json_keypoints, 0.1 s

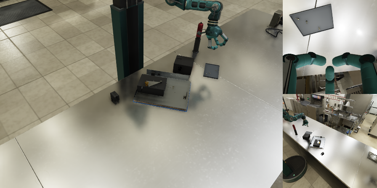R 581 163 184, 35 35 -87, 13 90 41, 15, tips 0 -18 135, 13 7 135, -12 7 135. Base. Camera 1154 -1002 932, -54 48 -69, 67 74 0
{"arm": {"points": [539.2, 121.4, 288.3, 578.9, 147.5, 176.7, 583.2, 178.7, 190.9], "thumb": [0.0, -17.7, 135.5], "index": [12.8, 7.4, 135.3], "middle": [-12.4, 7.1, 135.1]}, "base": [0.0, 0.0, 0.000]}

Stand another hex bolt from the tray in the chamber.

{"arm": {"points": [555.9, 112.9, 296.9, 585.7, 139.1, 183.2, 583.6, 158.2, 188.8], "thumb": [0.0, -9.9, 131.4], "index": [3.7, 2.4, 129.3], "middle": [-3.4, 2.1, 129.1]}}
